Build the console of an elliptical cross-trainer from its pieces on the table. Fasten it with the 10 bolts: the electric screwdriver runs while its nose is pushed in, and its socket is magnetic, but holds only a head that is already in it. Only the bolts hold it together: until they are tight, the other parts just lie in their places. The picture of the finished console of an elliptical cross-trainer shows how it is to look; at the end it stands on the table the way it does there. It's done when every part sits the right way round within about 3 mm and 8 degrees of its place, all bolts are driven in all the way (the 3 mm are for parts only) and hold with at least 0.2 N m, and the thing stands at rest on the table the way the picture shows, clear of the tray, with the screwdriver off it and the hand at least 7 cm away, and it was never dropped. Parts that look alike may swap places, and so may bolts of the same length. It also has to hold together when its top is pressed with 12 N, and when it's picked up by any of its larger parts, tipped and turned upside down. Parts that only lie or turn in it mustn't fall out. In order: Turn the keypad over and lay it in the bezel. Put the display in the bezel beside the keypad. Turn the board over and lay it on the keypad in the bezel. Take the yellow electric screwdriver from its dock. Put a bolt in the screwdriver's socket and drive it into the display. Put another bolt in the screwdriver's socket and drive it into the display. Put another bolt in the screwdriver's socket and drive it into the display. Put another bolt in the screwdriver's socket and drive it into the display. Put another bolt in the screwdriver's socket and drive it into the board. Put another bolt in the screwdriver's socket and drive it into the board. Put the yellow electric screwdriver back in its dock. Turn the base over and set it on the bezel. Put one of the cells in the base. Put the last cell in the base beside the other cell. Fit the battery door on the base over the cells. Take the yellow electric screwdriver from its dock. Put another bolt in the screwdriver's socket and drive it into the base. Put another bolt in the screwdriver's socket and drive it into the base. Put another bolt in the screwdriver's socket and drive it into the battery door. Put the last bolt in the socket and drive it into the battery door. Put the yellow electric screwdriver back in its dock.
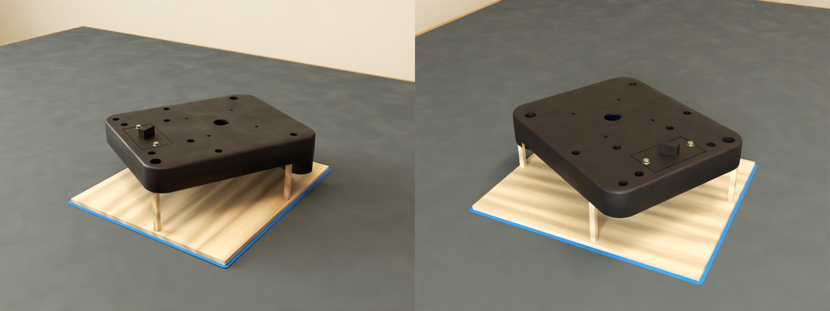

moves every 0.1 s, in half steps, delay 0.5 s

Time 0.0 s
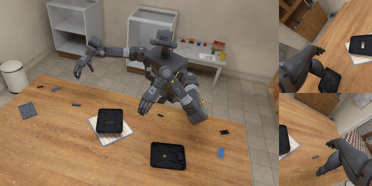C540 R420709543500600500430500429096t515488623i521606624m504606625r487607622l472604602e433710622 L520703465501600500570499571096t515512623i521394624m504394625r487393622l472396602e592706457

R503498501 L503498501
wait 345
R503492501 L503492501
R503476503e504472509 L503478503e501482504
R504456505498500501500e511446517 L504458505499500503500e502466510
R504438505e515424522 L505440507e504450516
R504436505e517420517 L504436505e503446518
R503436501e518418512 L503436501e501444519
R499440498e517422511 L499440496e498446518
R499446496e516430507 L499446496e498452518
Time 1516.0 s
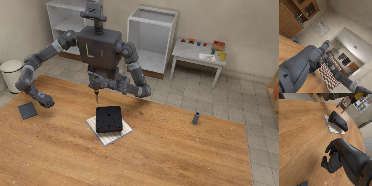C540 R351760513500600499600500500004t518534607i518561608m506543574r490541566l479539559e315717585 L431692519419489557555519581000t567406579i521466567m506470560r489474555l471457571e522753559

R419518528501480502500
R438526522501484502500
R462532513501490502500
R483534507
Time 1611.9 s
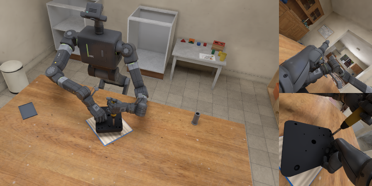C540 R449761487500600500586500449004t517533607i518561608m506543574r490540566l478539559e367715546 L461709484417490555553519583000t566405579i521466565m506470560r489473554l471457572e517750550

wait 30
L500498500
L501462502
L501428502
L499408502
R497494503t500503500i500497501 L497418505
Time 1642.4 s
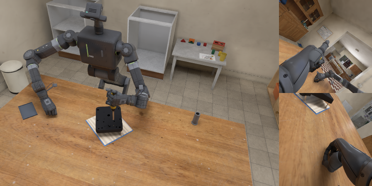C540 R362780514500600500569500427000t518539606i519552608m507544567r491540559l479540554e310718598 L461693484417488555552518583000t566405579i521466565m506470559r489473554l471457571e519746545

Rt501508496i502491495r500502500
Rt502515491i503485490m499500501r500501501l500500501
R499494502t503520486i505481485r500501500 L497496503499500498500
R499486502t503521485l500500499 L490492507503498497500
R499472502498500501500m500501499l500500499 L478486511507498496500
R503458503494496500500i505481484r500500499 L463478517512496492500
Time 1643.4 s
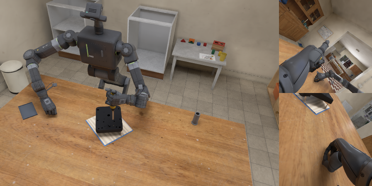C540 R362778514500600500569500427000t518539606i519552608m506545564r490543557l478541551e309717598 L459692485416488554552516584000t566405579i521466565m506470559r489473554l471457571e520746545

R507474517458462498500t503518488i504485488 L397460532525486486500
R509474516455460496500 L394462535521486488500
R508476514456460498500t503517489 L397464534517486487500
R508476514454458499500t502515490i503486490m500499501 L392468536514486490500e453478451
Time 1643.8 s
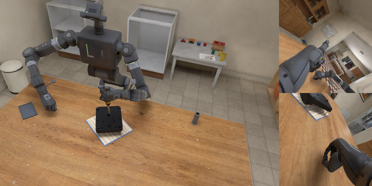C540 R363770515501599486577491437000t518542605i520549607m506545563r490543556l478541551e307714602 L446687488414487549550501587000t566405579i521466565m506470559r489473554l471457571e521744543

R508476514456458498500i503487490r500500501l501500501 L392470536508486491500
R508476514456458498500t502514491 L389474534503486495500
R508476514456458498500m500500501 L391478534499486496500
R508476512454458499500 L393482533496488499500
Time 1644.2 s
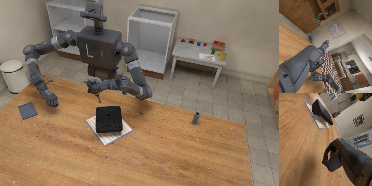C540 R365765517509591460590475464000t518542606i519550607m506545563r490543556l478541551e305714610 L426680494409487540542484589000t566405579i521466565m506470559r489473554l471457571e520739537

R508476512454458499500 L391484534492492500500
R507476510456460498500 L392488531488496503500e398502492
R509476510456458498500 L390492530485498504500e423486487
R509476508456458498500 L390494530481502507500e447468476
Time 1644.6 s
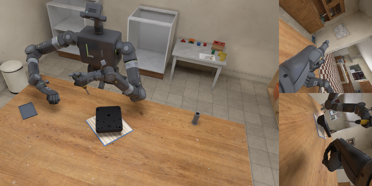C540 R367760518524576440595469498000t518542606i520550607m506544564r490543557l479541552e307718616 L405676500406489532534480592000t566405579i521466565m506470559r489473554l471457571e505737529

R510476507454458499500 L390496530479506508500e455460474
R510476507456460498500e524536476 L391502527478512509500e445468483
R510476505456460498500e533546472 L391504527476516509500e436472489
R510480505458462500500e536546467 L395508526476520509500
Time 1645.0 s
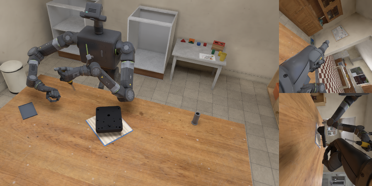C540 R368755520543556429590472533000t518542606i520550607m506544564r490543557l479541552e309724617 L383673506405488530531488594000t566405579i521466565m506470559r489473554l471457571e486737527

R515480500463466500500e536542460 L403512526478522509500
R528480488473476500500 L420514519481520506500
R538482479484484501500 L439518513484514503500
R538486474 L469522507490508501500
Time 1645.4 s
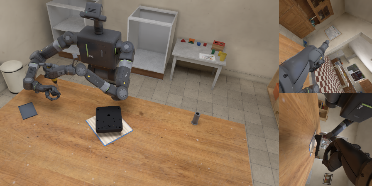C540 R371750521563534430577486563000t518542606i520550607m506544564r490543557l479541552e314731613 L361674512409487538538504592000t566405579i521466565m506470559r489473554l471457571e475731523

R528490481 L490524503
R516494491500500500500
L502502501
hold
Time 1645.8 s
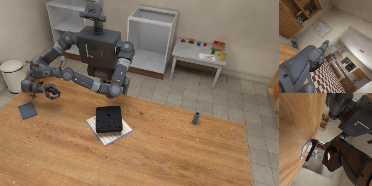C540 R375746519575520437564499577000t518542606i520550607m506544564r490543557l479541552e320737605 L344677517415489552550518585000t566405579i521466565m506470559r489473554l471457571e467722519

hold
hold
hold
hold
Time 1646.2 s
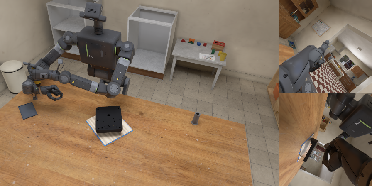C540 R379745516576520438563500578000t518542606i520550607m506544564r490543557l479541552e322738601 L343681517416489553551519584000t566405579i521466565m506470559r489473554l471457571e467722519

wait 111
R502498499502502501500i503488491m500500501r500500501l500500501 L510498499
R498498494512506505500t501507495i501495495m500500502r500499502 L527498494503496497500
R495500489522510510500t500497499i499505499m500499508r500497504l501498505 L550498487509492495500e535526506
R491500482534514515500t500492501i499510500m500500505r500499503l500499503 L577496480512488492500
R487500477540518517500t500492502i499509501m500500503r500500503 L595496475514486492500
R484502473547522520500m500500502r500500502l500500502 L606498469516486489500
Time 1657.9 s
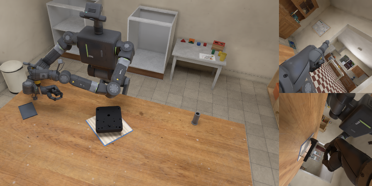C540 R379745516576520438563500578000t518542606i520550607m506544564r490543557l479541552e322738602 L343681517416490553551519584000t566405579i521466565m506470559r489473554l471457571e467722519

R483504471548524522500m500500502r500500502 L608500469516488491500e587512500
R483502471550526521500t500499500m500500502r500500502 L609500466514492492500
R485502471547528520500m500500502r500500502l500500502 L609500466512494492500
R485502471547532520500r500500502 L611500466510498493500
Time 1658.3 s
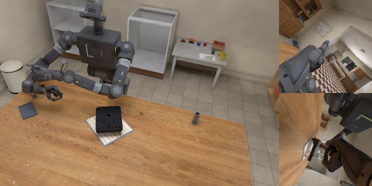C540 R377746514570535437569492572000t518537606i519557607m506544570r490541561l478540556e320734599 L353681514413489548546512588000t566405579i521466565m506470559r489473554l471457571e476728521

R487504470545534518500 L611498466509500495500e620460498
R485504471545536518500m500500501l500499501 L611496466
R485506471540536517500 L605496467502502499500e623434508
R486506473536534515500 L594500471500504500500
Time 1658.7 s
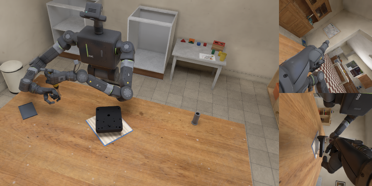C540 R373748508553563444581481556003t517534607i518561608m506544572r490541564l479540558e318728593 L373682507409489539539500592000t566405579i521466565m506470559r489473554l471457571e494730521

R487506477533532513500 L586500473498504501500
R488504479531532512500 L580502473496504501500e574460526
R487504477526532511500 L576500476494504502500e544516537
R487504477524534512500 L575500478492506502500
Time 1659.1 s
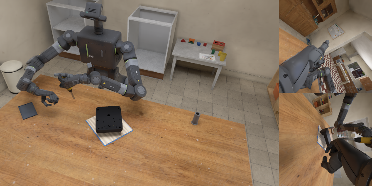C540 R369750503533584457593479529004t517533607i518561608m506543574r490541566l478539560e317723586 L394682499408489538538494592000t566405579i521466565m506470559r489473554l471457571e517722522

R484506473527538513500 L585500475489506505500
R483506470529544513500 L595498468485508506500
R480508468529548513500 L601500467484508509500
R480510468529550513500 L597500468482508509500
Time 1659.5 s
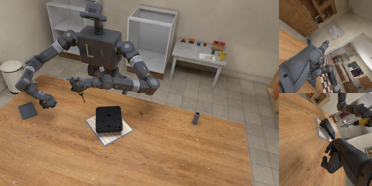C540 R365752498517594471599483504004t517534607i518561608m506543574r490541566l478539560e318719581 L411683493409489539540495591000t566405579i521466565m506470559r489473554l471457571e533714527

R480508468527550513500 L582502474482508509500
R478508469522552512500 L567502480483508507500
R478510469520554511500 L548500486487506506500
R477512469518556511500 L535500492490504503500
